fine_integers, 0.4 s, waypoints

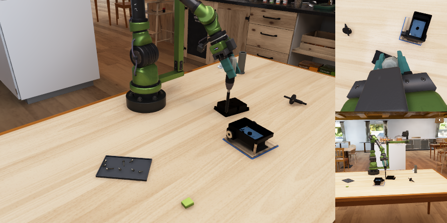R 305 173 186, 50 16 -85, 31 -95 0, 35. Camera 875 -647 553, -66 58 -48, 66 75 0
30509,17314,18601,-29072,-4583,-8284,3503

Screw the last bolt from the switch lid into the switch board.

32119,16383,22697,-29050,-4580,-8279,39
